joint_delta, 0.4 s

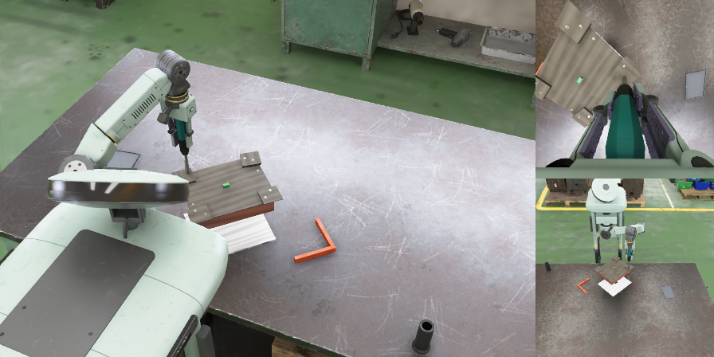R joints -71 110 65 87 70 114 159, 673 198 326, 1 0 -100, 8 100 0, 27. Torso joints 616. Base. Camera -470 -560 1448, 67 29 -69, 39 -92 -1

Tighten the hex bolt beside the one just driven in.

R502502499496499502501474
